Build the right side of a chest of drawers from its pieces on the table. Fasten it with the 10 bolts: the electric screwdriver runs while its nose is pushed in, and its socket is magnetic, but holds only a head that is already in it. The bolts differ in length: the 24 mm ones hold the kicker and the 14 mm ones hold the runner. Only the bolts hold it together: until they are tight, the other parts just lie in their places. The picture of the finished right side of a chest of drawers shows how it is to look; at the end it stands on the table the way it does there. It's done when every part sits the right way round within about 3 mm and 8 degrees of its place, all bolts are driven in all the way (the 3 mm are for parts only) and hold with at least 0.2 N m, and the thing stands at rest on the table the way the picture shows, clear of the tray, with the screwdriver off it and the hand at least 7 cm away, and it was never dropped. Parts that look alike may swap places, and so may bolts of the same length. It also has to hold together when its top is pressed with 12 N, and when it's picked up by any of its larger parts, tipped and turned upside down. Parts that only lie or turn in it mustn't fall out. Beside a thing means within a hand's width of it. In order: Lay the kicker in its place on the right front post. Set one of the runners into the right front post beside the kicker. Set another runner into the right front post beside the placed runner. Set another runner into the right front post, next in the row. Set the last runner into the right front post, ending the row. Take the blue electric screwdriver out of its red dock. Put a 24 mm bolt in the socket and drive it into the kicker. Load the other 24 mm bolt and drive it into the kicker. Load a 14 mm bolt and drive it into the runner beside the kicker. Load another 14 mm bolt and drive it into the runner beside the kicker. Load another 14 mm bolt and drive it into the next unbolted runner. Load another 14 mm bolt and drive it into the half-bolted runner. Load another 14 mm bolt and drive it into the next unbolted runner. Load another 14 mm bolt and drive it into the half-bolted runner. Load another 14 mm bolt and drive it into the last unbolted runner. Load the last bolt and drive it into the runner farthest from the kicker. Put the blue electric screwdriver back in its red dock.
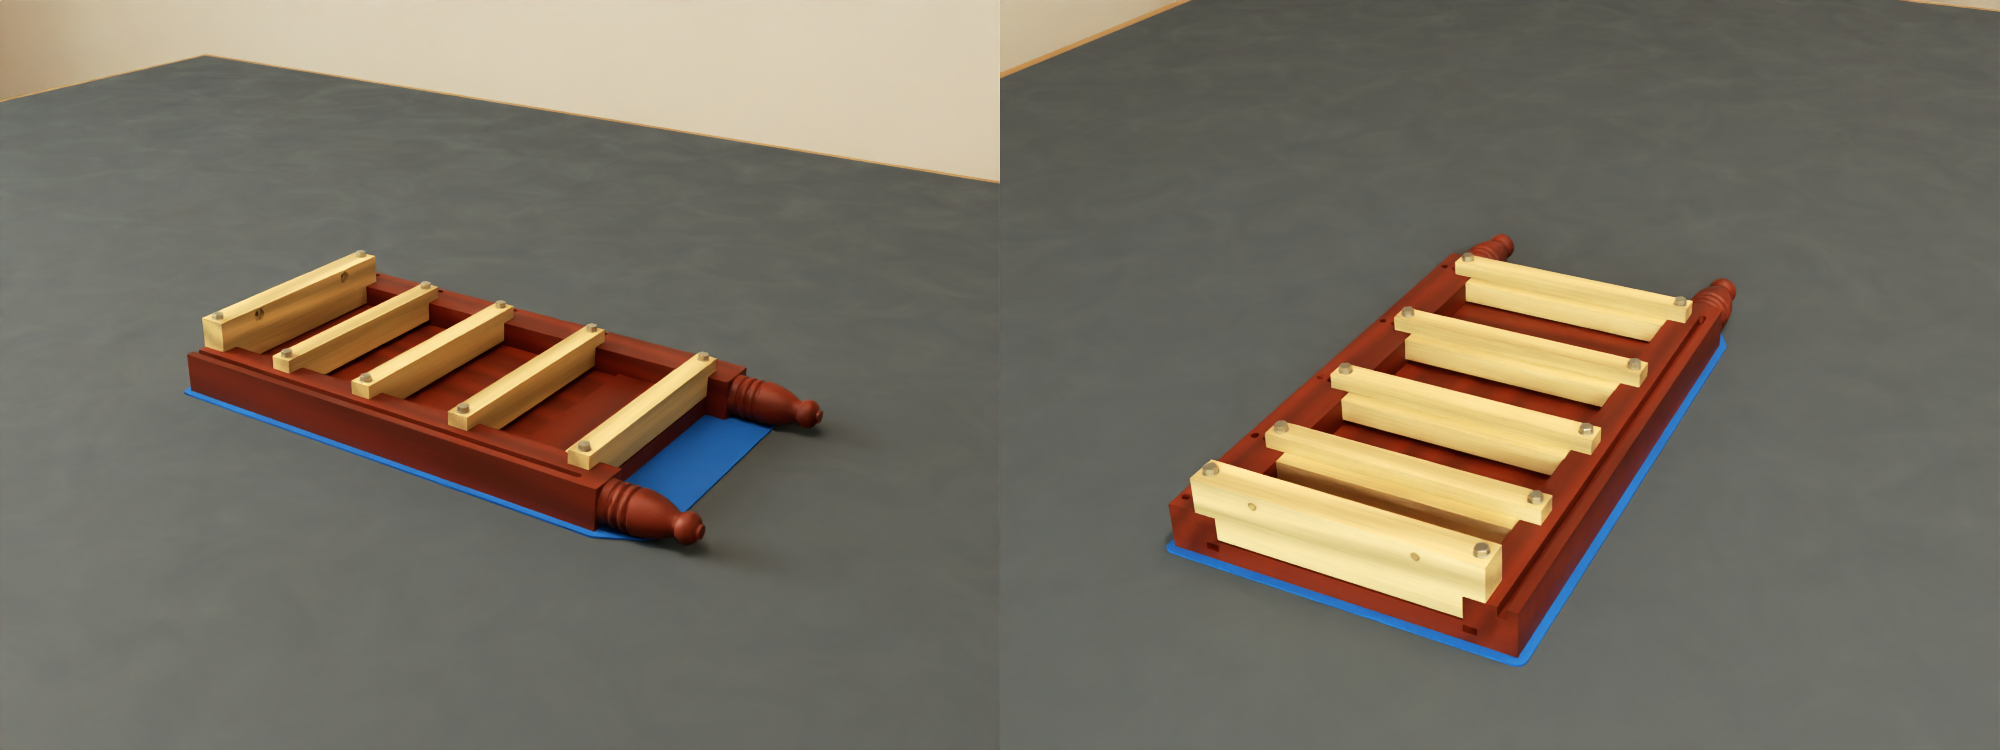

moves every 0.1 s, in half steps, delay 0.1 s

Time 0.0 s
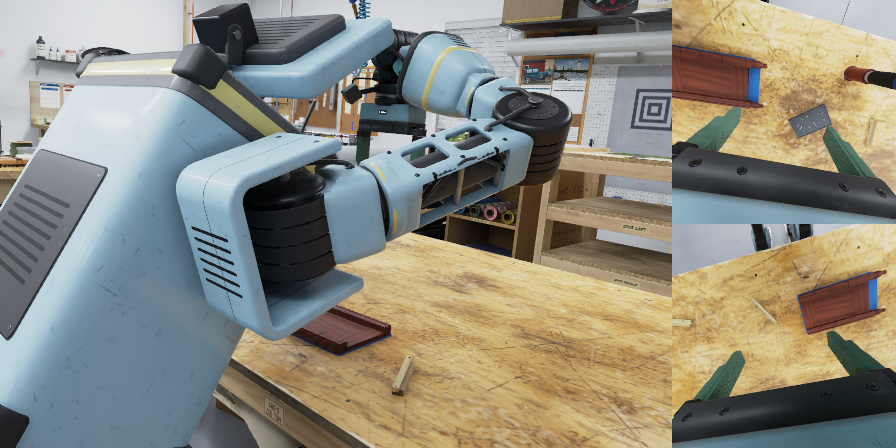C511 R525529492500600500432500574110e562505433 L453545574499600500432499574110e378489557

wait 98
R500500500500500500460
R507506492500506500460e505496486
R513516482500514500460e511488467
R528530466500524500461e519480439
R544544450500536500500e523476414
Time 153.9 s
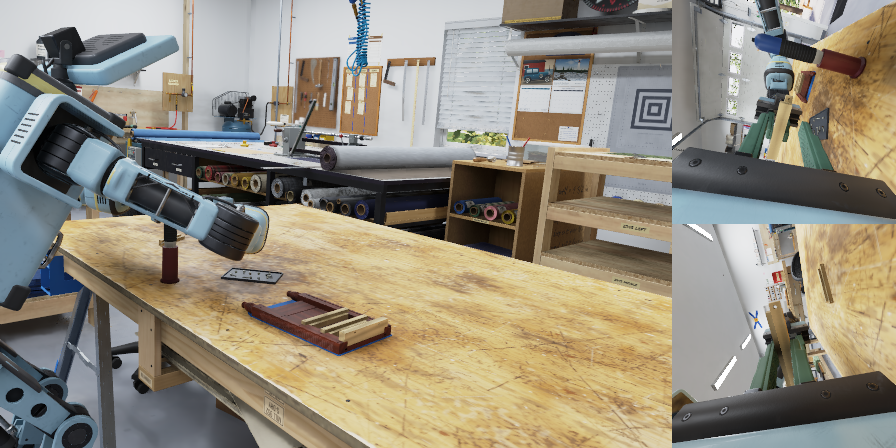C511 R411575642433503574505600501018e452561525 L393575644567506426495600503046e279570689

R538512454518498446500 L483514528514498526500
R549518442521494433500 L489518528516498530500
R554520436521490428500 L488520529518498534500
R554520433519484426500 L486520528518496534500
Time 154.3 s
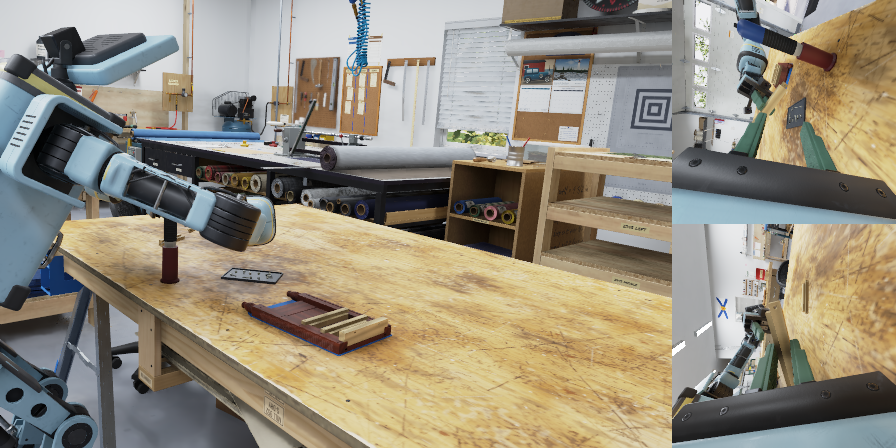C511 R420579629436523573550585516018e454553513 L390579650564530429473595515046e278559695

R556516430519480426500 L486520528519496533500
R558516428518476428500 L486520528519496533500
R559516427518472428500 L486520531519494533500
R558514428517466429500e493466454 L485518532519494533500
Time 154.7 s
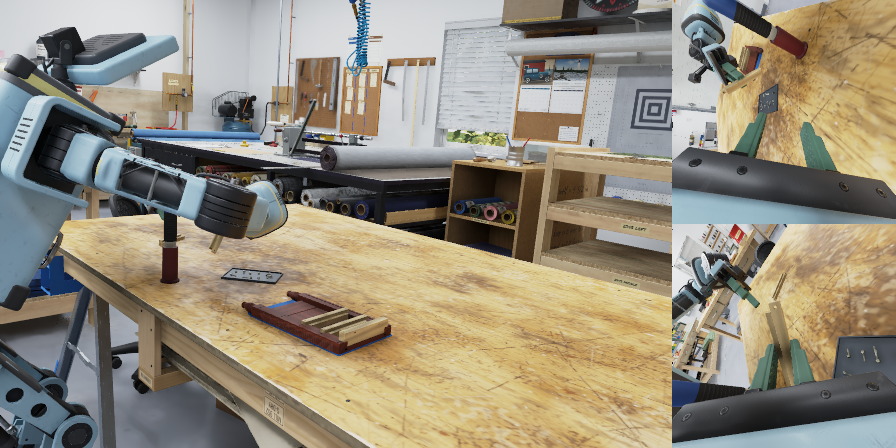C511 R433582613444548568582542538018e453545500 L387584657556555438449582527046e279550698

R555514431513464431500 L484516531520492531500
R557514433510460434500 L485516529520492531500
R556516430509456436500 L482518529522492533500
R559514430507452437500 L484516531522490533500
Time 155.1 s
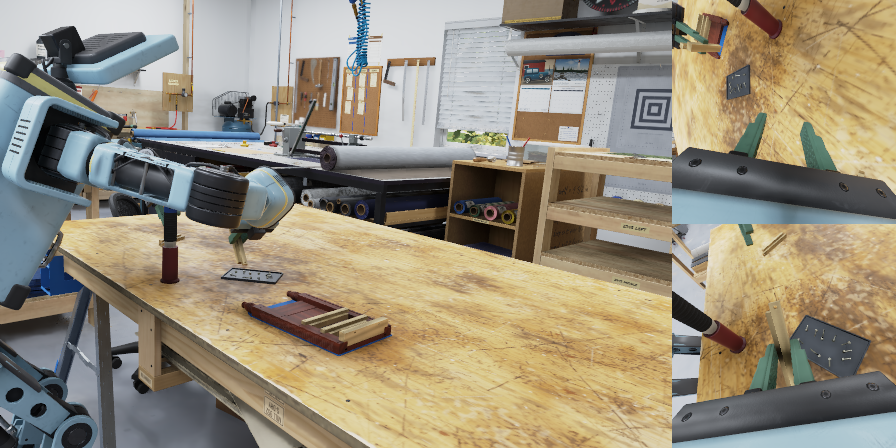C511 R445586598455569557576495565018e451540492 L383588664544576452430562535046e283543700

R559514430506450439500 L484514531522490530500
R561514431503448442500 L482514532522490530500e524472506
R558514431498444445500 L484512531522490530500
R561514428494442447500 L484512534523490528500
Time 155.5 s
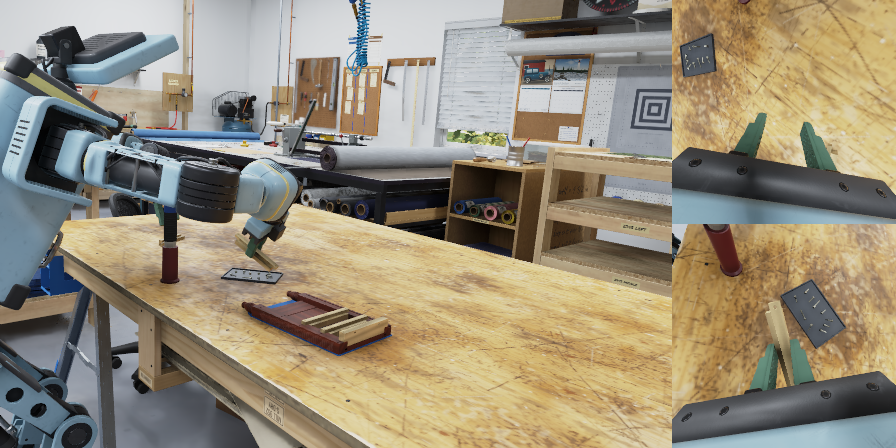C511 R458589582470585544535467588018e448536486 L380591671528591469415538537046e288537701

R562514427494440449500 L484512534524488527500
R562512427491436452500 L482512532524488527500
R559512427486434456500 L482512532524490527500
R561510428483434459500 L484514534521490524500
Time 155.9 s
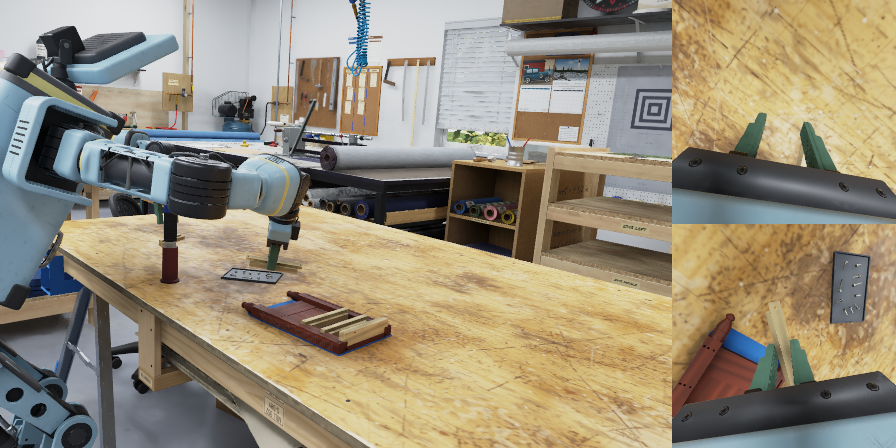C511 R472592565487596526478471593018e446535481 L376593679511599489407514534046e295534701

R561508431482434463500 L485518532518490519500
R559512432481438467500 L485522529514494515500
R554518436483448474500 L485526526509498508500
R546526445486462482500 L487530523503498503500
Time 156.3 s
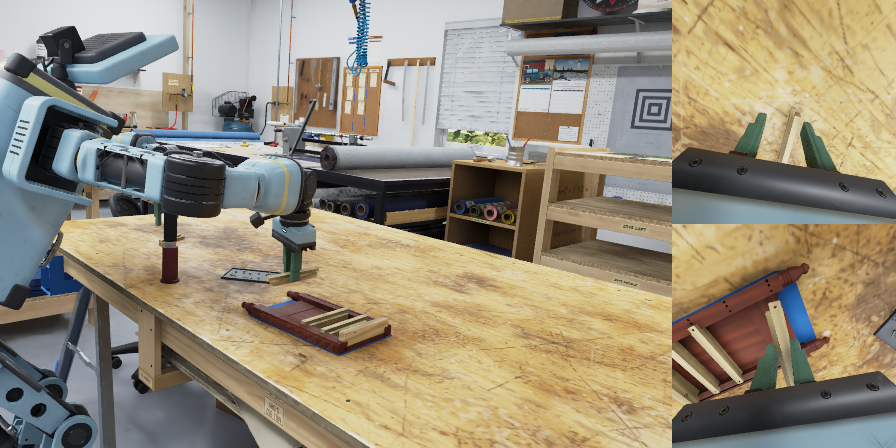C511 R485595550502599510434494575018e444534478 L373598686500600500405500530046e297535701

R537536455492480491500 L490528520e492504501
R526538470495494496500e498498496 L493524517
R517530480 L497514513
R509516489 L498508506
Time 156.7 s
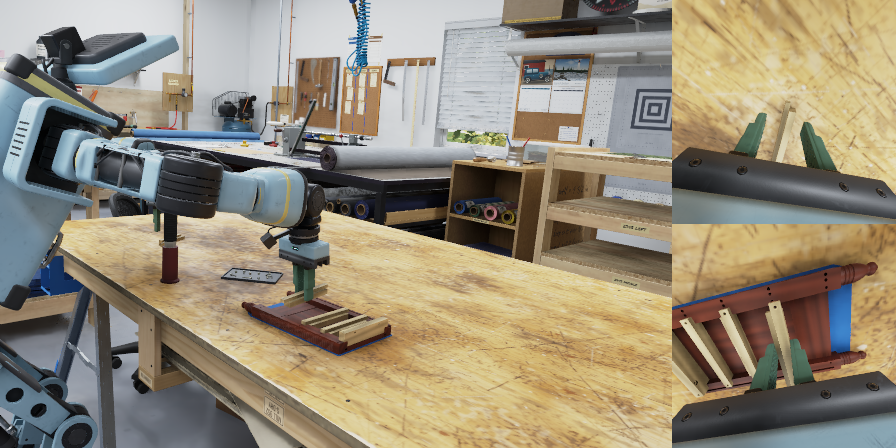C511 R491602542506600506427500569018e443534477 L371603689500600500404500529046e296536701

L499504502
hold
hold
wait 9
R500504500
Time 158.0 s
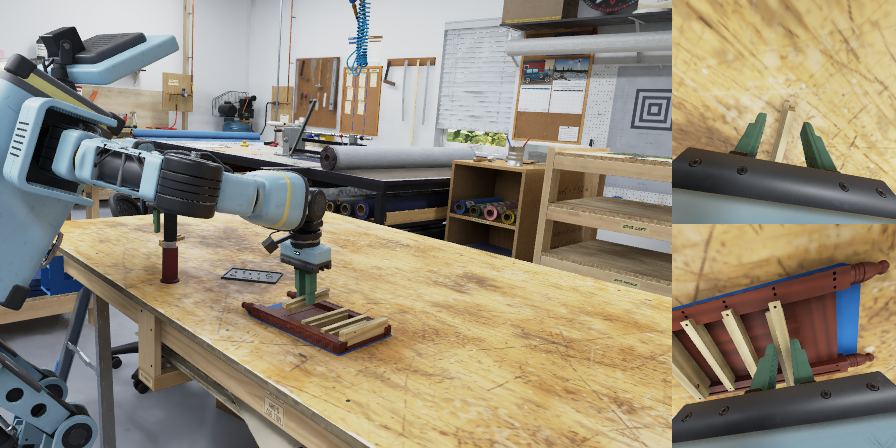C511 R491603542506600506428500569018e443534477 L371603690500600500404500529046e296536701

R499510502
R500512500
R500510500
R500508500
